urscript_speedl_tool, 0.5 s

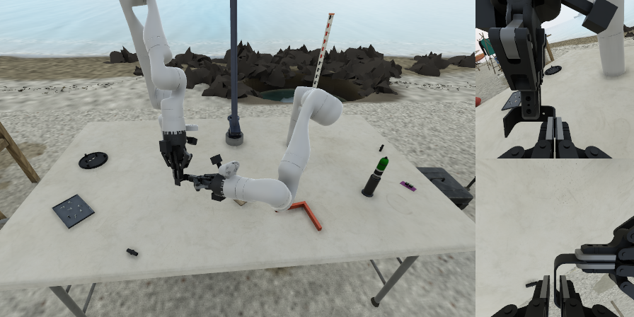R -195 541 596, 4 91 -41, 84 -26 -48, 11. L -137 560 586, -84 26 48, 55 32 77, 1. Camera 741, 1 62 78, 100 -2 0

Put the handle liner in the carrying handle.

speedl(in_tool([-0.001, -0.001, -0.017, 0.00, 0.00, 0.00]), a=5) # right
rq_move(219) # right
speedl(in_tool([0.000, 0.000, 0.000, 0.00, 0.00, 0.00]), a=5) # left
rq_move(255) # left
